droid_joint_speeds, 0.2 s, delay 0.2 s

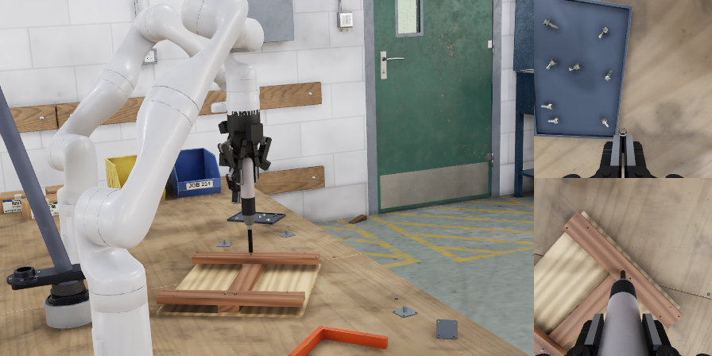R joints 36 44 -32 61 21 80 41, 427 118 233, 0 1 -100, 97 26 0, 32. L joints -29 46 -11 83 12 59 52, 523 541 81, -13 -1 -99, -61 -79 8, 2. Camera -75 -1509 584, 31 93 -21, 94 -33 -5

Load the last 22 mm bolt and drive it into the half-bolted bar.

[0.00, 0.00, 0.00, 0.00, 0.00, 0.00, 0.00, 0.74, -0.36, -0.11, -0.47, 0.38, -0.30, -0.07, 0.64, 1.00]
